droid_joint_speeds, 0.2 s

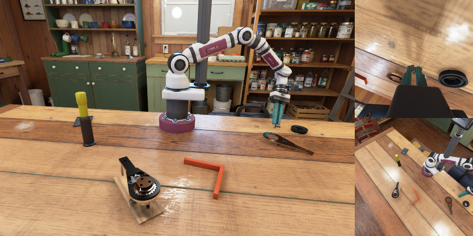R joints -107 62 69 -53 84 -95, -27 456 36, 52 -14 -84, -15 96 -25, 10. Camera 861 99 395, -92 -10 -38, -12 99 1

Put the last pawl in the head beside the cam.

[0.00, -0.09, 0.00, -0.04, 0.14, 0.09, 0.91]
